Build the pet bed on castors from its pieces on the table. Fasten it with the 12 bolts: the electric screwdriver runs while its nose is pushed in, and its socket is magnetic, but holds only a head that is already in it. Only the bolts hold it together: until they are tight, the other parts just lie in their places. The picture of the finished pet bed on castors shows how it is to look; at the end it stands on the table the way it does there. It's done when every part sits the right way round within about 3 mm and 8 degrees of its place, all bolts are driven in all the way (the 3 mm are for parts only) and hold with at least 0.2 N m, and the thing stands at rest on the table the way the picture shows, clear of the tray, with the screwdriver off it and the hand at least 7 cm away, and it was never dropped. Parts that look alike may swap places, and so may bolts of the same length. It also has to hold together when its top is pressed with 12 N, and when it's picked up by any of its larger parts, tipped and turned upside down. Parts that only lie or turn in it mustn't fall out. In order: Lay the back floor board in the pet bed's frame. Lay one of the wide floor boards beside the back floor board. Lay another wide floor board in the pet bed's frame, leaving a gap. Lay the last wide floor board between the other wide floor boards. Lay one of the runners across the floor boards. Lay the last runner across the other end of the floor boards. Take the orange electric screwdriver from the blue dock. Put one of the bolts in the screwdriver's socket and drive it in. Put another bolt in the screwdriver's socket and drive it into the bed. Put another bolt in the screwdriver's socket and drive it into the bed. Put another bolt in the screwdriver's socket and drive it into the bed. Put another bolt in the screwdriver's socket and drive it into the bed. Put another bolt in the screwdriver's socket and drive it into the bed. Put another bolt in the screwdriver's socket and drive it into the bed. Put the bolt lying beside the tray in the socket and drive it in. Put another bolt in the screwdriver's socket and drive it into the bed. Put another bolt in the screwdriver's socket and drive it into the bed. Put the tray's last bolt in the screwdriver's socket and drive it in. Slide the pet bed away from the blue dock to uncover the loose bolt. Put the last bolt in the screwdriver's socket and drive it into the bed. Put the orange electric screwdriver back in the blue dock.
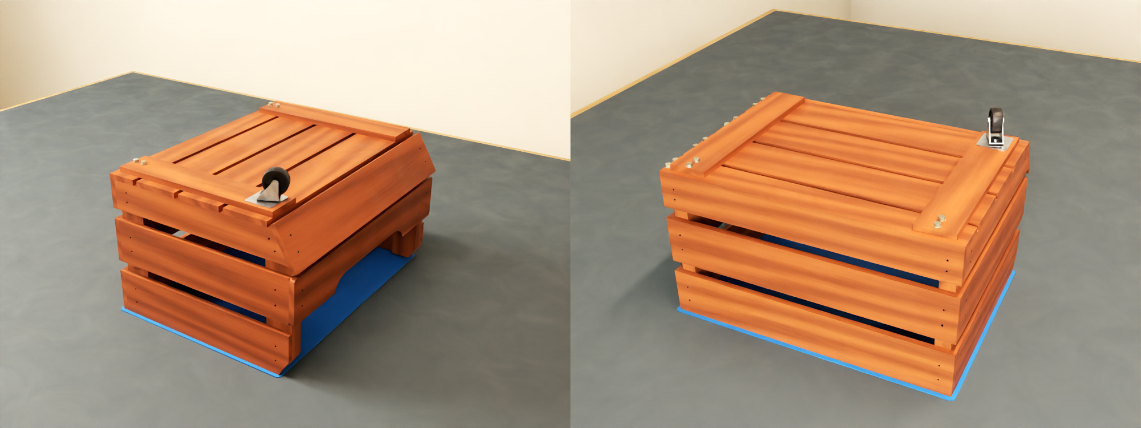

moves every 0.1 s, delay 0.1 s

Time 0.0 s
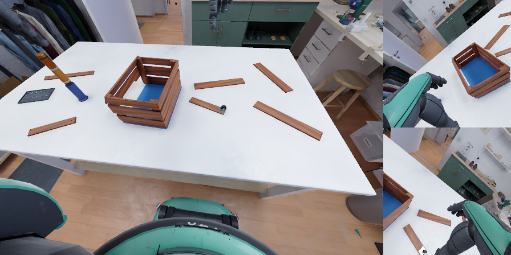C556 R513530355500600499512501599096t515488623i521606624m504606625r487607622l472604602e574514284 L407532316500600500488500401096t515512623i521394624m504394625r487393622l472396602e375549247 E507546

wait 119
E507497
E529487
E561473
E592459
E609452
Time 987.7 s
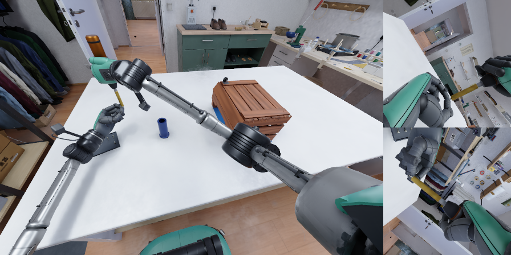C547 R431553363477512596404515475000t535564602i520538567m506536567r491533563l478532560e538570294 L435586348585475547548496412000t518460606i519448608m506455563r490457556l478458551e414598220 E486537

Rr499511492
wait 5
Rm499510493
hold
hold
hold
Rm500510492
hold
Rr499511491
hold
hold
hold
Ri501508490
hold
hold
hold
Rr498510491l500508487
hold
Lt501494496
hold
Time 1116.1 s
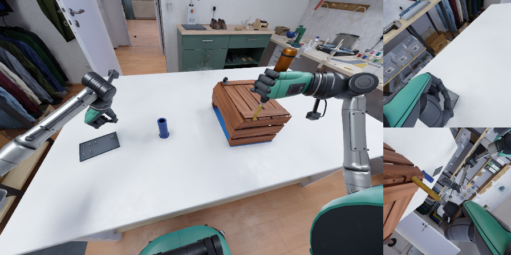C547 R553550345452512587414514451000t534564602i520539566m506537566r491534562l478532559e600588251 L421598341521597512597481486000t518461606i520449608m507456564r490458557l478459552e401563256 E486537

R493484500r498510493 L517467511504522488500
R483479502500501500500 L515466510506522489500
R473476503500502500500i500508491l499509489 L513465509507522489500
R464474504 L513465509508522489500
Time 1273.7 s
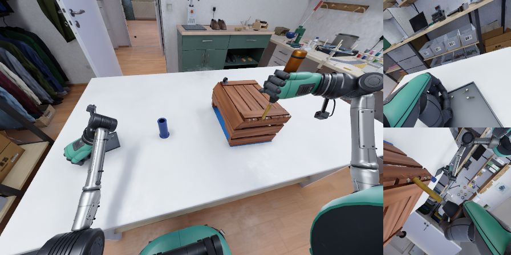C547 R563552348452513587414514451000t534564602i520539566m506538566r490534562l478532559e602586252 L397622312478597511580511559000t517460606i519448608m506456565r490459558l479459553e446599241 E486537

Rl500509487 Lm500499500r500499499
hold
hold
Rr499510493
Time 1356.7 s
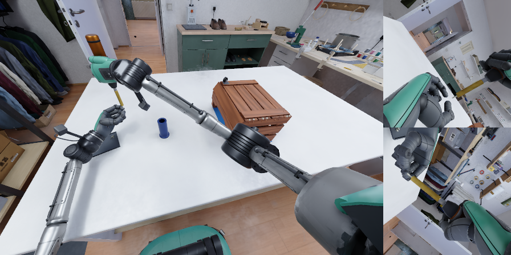C547 R431552363477512596404515475000t534564602i520539566m505538566r491534562l478532559e538570294 L435589349586482547548500412001t518465606i518441608m507456574r490460566l479461559e426603223 E486537

R518496500492500495500 L481494504501497513500
R531501500487500491500i501508491r499510493 L470488507501496519500e470487505
R541506501483501488500 L462483509501495524500
R546508502481501487500e527482512 L458481510500494527500
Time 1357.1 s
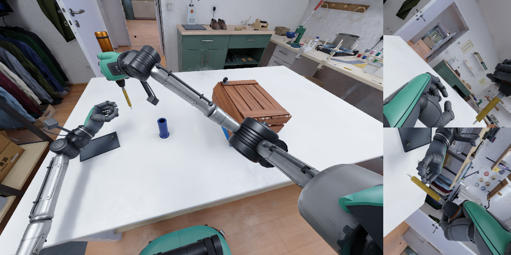C547 R443553363479530593406521473000t534564602i520539566m505538566r491534562l478532559e545566298 L423586352586503551550514415001t518465606i518441608m507456574r490460566l479461559e416598226 E486537

R548510503480501486500 L457483508498493526500
R548510503479500486500 L456487505495493523500
R547508501480499487500 L455492502492492521500
R547503496482497490500 L454497499489491518500
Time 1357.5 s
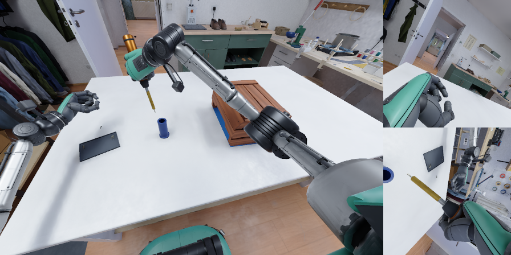C547 R463559364487557581411530465000t534564602i520539566m505538566r491534562l478532559e555560301 L404582355574534558552526418001t518465606i518441608m507456574r490460566l479461559e401588226 E486537

R548498492484494492500l500509489 L455500497487490516500
R548494489486490495500 L457505495483489514500
R548491487487488497500 L460509493479488511500
R548491486487488498500 L466515490476486507500
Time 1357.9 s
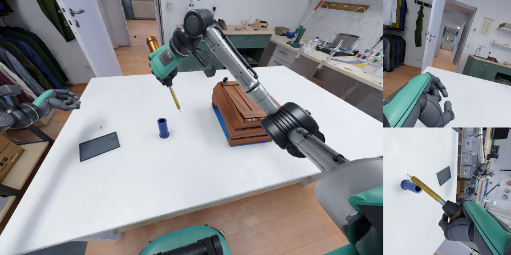C547 R482558359483572567419529448000t534564602i520539566m505538566r491534562l478532559e565558301 L385585353556561556559518421001t518465606i518441608m507456574r490460566l479461559e390578225 E486537

R548490486488488499500e530493495 L472520489474484504500
R549491488492488502500 L482524489473482502500
R550490490495489506500m500510493 L491526490473480501500
R551492493499491509500 L503527491474478501500
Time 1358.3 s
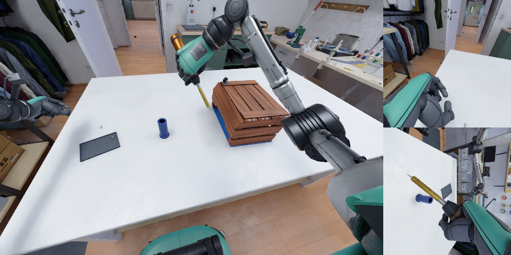C547 R502554353469577555429520433000t534564602i520539566m505538566r491534562l478532559e579558298 L376596348541581541577493437001t518465606i518441608m507456574r490460566l479461559e388573230 E486537

R552492496502493512500 L511526494476477501500
R552492498504493514500 L520525496479475504500
R552492498505493515500 L527524498482474507500
R552492498506496514500l499509488 L533522500487473511500
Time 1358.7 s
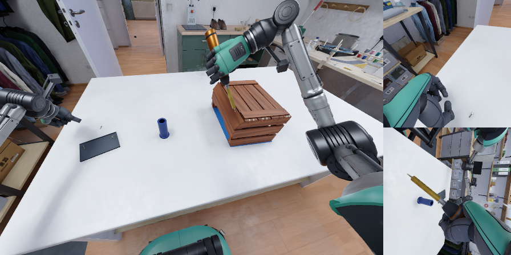C547 R522550352449566555433511426000t534564602i520539566m505538566r491534562l478532559e593563288 L382607345525593527595483472001t518465606i518441608m507456574r490460566l479461559e395574241 E486537

R551493497507499512500 L535519501492475513500
R551494497509502510500 L531516501495480512500
R550495497511505508500 L523515501497486509500
R549496497512508507500e516516468 L514512501499493505500
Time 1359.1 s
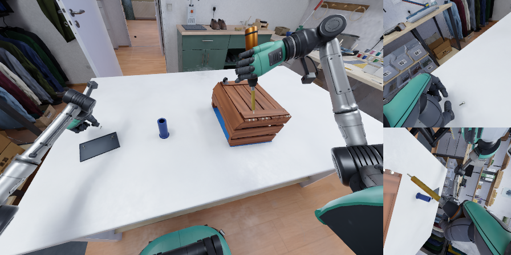C547 R543547351441549565430510429000t534564602i520539566m505538566r491534562l478532559e604567275 L392614345501597523600498503001t518465606i518441608m507456574r490460566l479461559e405577250 E486537

R548497496512509507500 L506508501499497502500
R549497496512509507500 L502505500
R549496497512508507500 L501501500500500500500
R549497498512508507500
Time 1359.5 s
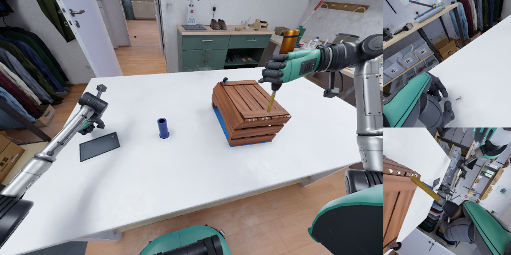C547 R563545350445529579421513440000t534564602i520539566m505538566r491534562l478532559e606575263 L394617346499597522600500506001t518465606i518441608m507456574r490460566l479461559e407577252 E486537

R546498498511508507500
R537501498508507505500
R527503498506505504500
R515503499503503502500
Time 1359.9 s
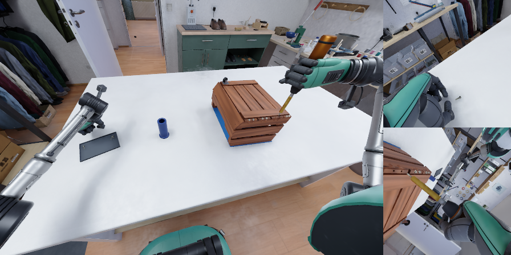C547 R579545350451513586415514449000t534564602i520539566m505537566r491534562l478532559e603581259 L394617346499597522600500505001t518465606i518441608m507456574r490460566l479461559e407577252 E486537

R505503500
R500501500
hold
hold
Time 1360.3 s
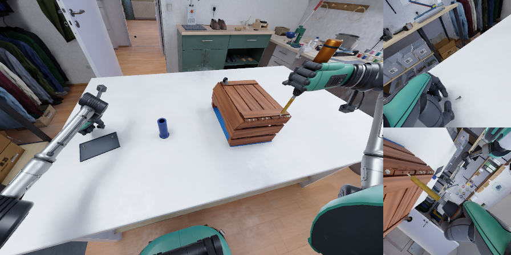C547 R580546350452512587414514450000t534564602i520539566m505537566r491534562l478532559e603582258 L394617346499597522600500505001t518465606i518441608m507456574r490460566l479461559e407577252 E486537

Rl500509488
hold
Ri500507490
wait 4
Rr498510492
hold
Ri500508491
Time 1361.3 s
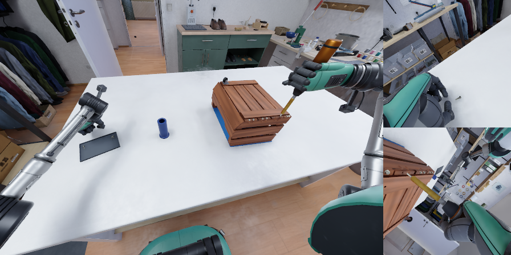C547 R580546350452512587414514450000t534564602i520539566m505537566r490534562l478532559e603582258 L394617346499597522600500505001t518465606i518441608m507456574r490460566l479461559e407577252 E486537

hold
Rr499510493
hold
hold
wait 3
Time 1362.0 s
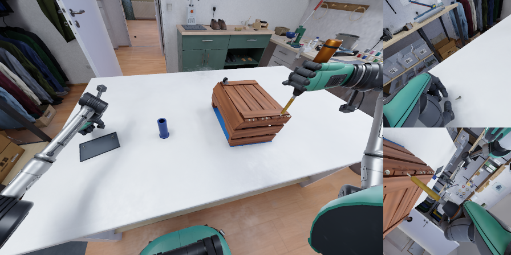C547 R580546350452512587414514450000t534564602i520539566m505537566r491534562l478532559e603582258 L394617346499597522600500505001t518465606i518441608m507456574r490460566l479461559e407577252 E486537

hold
hold
hold
Ri501508491
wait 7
R501500500
hold
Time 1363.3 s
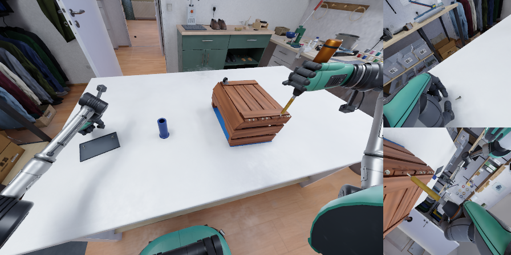C547 R580546350452512587414514450000t534564602i520539566m505537566r491534562l478532559e603582258 L394617346499597522600500505001t518465606i518441608m507456574r490460566l479461559e407577252 E486537

R501501501500500499500
R501502501
R501502501
R500502500
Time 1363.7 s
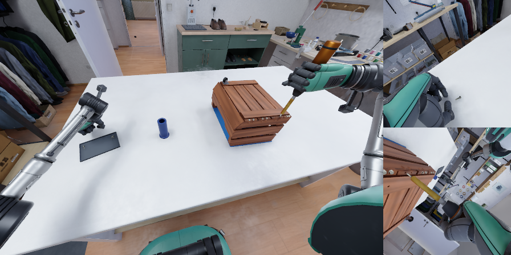C547 R581547350452512587414514451000t534564602i520539566m505537566r491534562l478532559e603582258 L394617346499597522600500505001t518465606i518441608m507456574r490460566l479461559e407577252 E486537

R500502500
R500502499
hold
hold
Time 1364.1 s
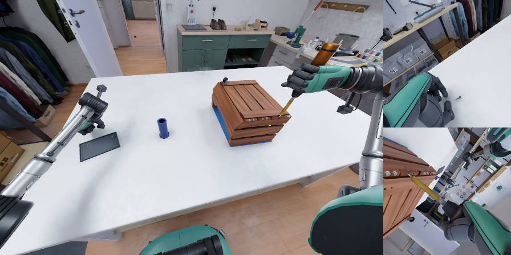C547 R581548351452512587414514451000t534564602i520539566m505537566r491534562l478532559e603582258 L394617346499597522600500505001t518465606i518441608m507456574r490460566l479461559e407577252 E486537

R500499500
hold
hold
hold
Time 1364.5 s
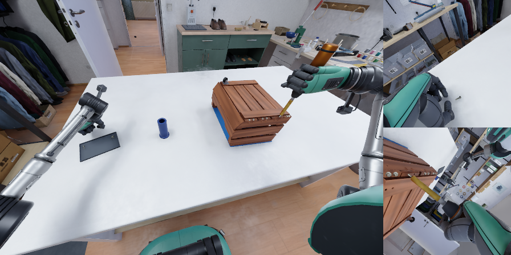C547 R581548351452512587414514451000t534564602i520539566m505537566r491534562l478532559e603582258 L394617346499597522600500505001t518465606i518441608m507456574r490460566l479461559e407577252 E486537

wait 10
Rl499509489
hold
hold
Ri500508491r499510493
hold
hold
Rl500509488
hold
hold
hold
hold
R500499499
R500500499
R499500498
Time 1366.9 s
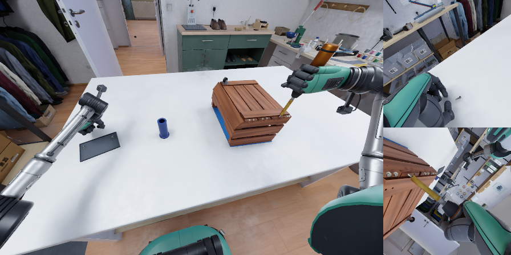C547 R581548351452512587414514451000t534564602i520539566m505537566r491534562l478532559e603583258 L394617346499597522600500505001t518465606i518441608m507456574r490460566l479461559e407577252 E486537

R498500498
R498500498
R498500498
hold
